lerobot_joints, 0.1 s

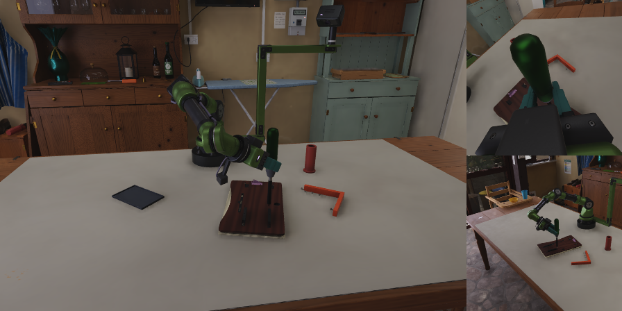R joints 26 62 49 61 -23 113 -146, 466 130 166, -42 75 -51, 88 48 -2, 33. Camera 1257 -93 507, -92 14 -36, 15 99 0
{"j1.pos": 26.0, "j2.pos": 62.2, "j3.pos": 48.8, "j4.pos": 60.6, "j5.pos": -23.0, "j6.pos": 112.6, "j7.pos": -145.6, "grip.pos": 35}

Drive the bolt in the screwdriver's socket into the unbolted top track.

{"j1.pos": 26.0, "j2.pos": 62.2, "j3.pos": 48.9, "j4.pos": 60.6, "j5.pos": -22.9, "j6.pos": 112.6, "j7.pos": -145.6, "grip.pos": 0}
